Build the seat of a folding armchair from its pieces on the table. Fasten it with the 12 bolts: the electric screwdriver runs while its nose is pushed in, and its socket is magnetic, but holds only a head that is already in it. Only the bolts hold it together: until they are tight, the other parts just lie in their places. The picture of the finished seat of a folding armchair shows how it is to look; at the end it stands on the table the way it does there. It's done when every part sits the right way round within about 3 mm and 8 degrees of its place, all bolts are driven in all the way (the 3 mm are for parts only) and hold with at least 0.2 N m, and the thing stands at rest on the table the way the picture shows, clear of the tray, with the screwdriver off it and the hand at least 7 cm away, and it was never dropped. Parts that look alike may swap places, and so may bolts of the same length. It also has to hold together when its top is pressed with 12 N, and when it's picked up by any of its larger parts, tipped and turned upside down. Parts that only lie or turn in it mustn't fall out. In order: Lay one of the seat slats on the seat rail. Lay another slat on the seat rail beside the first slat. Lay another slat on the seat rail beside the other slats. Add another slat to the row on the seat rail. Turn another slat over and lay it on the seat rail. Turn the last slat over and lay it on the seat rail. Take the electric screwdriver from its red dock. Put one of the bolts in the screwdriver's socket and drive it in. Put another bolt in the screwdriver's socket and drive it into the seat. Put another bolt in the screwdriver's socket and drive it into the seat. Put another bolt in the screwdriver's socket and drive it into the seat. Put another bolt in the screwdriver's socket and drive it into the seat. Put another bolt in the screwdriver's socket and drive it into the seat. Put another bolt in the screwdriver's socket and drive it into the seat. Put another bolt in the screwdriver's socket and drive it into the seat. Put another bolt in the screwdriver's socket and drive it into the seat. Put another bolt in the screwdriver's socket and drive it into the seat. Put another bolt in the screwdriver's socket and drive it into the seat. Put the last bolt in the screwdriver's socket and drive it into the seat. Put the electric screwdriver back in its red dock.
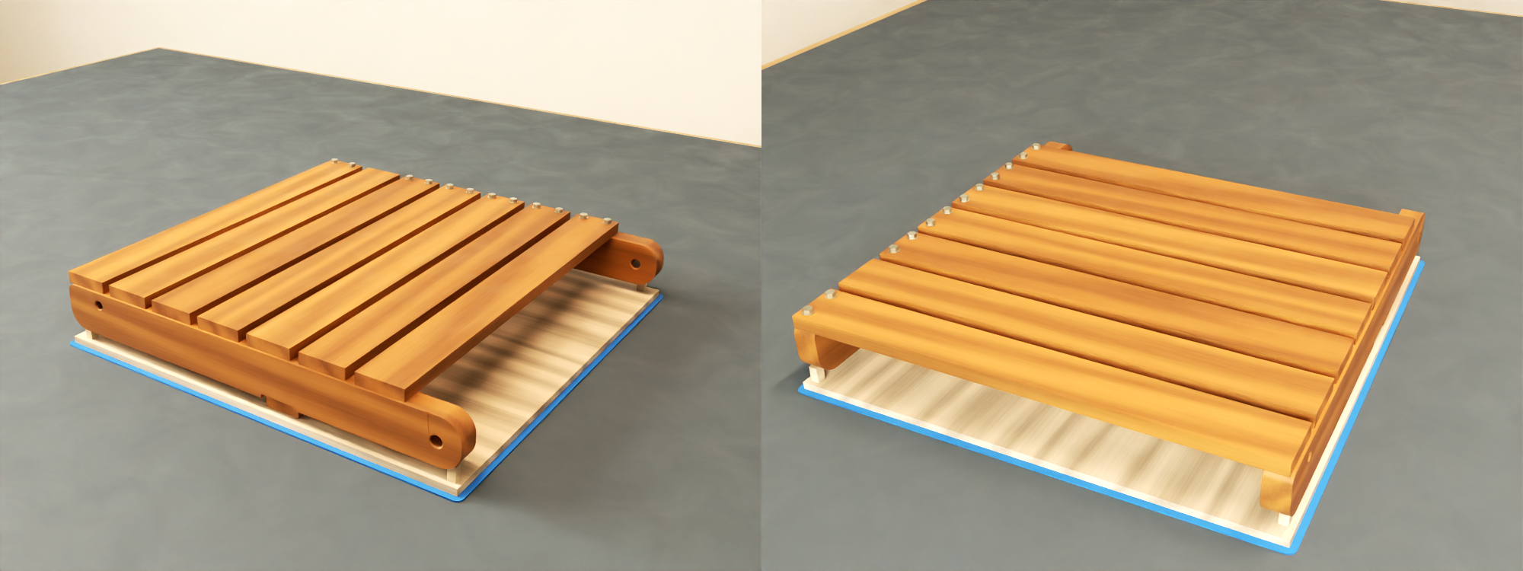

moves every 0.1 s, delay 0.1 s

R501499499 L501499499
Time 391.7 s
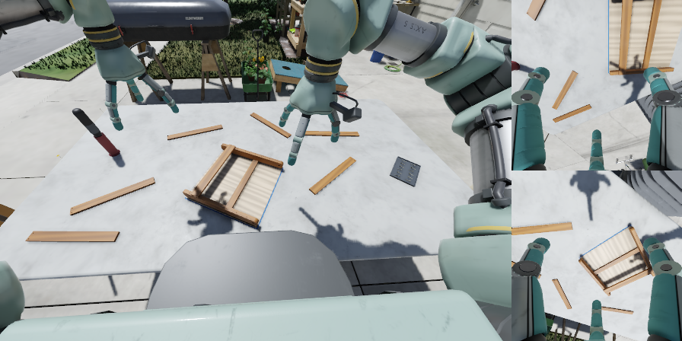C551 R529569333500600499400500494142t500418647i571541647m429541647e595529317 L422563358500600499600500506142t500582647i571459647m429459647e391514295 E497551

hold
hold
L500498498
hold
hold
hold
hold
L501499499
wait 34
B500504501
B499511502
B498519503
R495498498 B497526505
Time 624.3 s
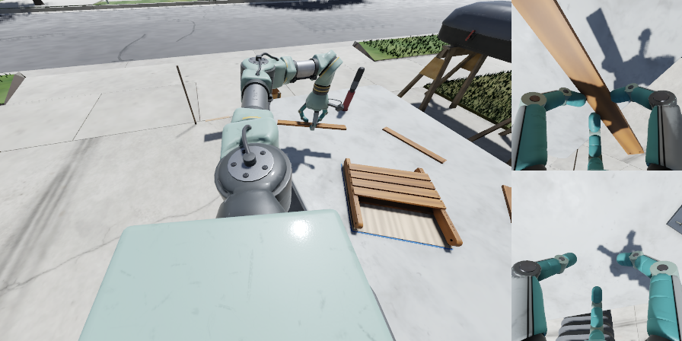C551 R658612216500600499449499414066t500459643i536521643m465521643e600547174 L561614412500600500486500401036t500529633i519485631m481485631e501550376 E585551

hold
hold
hold
hold
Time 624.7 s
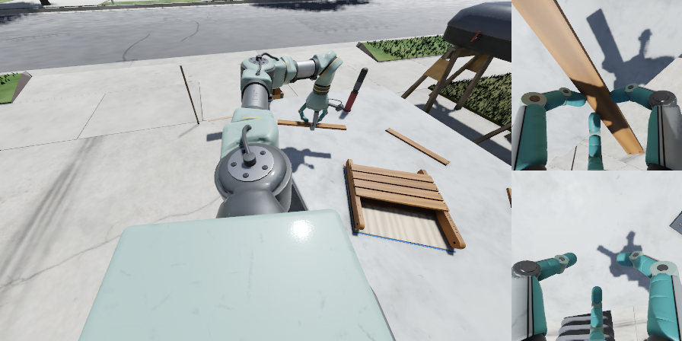C550 R658612216500600499449499414066t500459643i536521643m465521643e600547176 L560613412500600500486500401036t500529633i519486631m481485631e499550376 E585551

hold
hold
hold
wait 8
E485500
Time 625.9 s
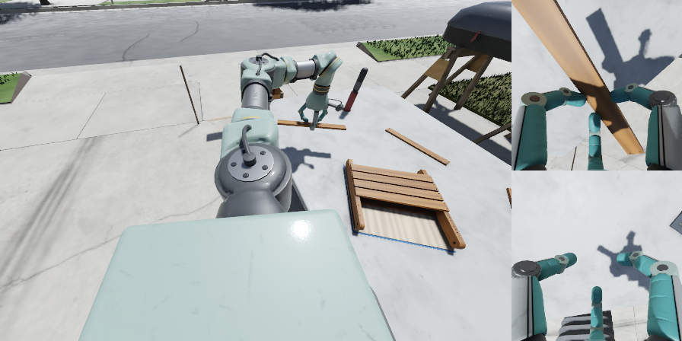C550 R658612216500600499449499414066t500459643i536521643m465521643e600547175 L560614412500600500486500401036t500529633i519485631m481485631e499550376 E585551

E457500
E423500
E393500
E377500
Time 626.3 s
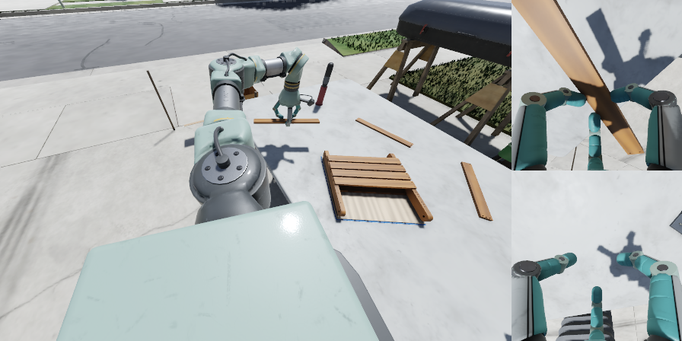C551 R658612248500600499467499405066t500459643i536521643m465521643e609547197 L523614421500600500506500400036t500529633i519486631m481485631e470550373 E573551

E376500
E393500
E425500
hold
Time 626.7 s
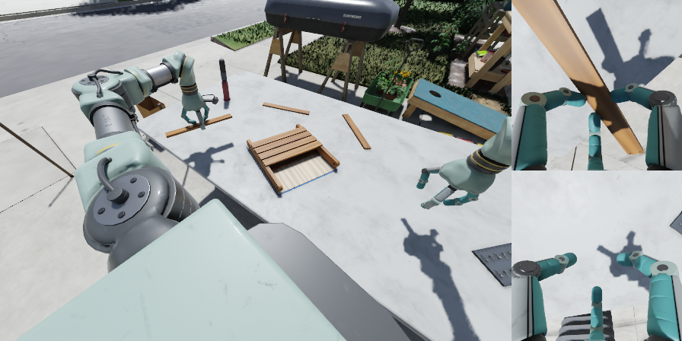C551 R630612322500600499517499402066t500459643i536521643m465521643e612547254 L428614408500600500554500416036t500529633i519486631m481485631e405550341 E544550

hold
hold
hold
hold
hold
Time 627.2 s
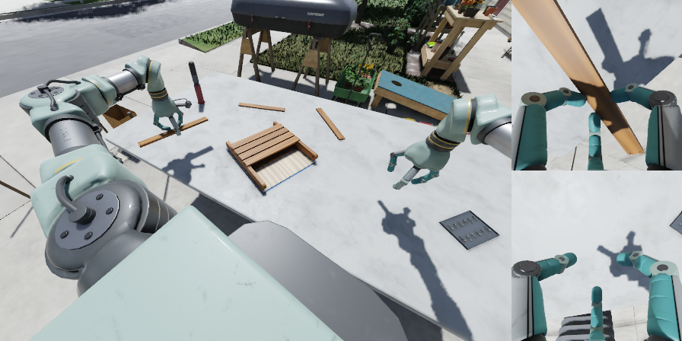C551 R620612334500600500527499404066t500459643i536521643m465521643e610547265 L412614400500600500562500421036t500529633i519485631m481485631e395550331 E539550

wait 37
L501498498500499500500
L506498496500495500500
L513498494501489500500
L524498490501479501500
L533499487502471501500
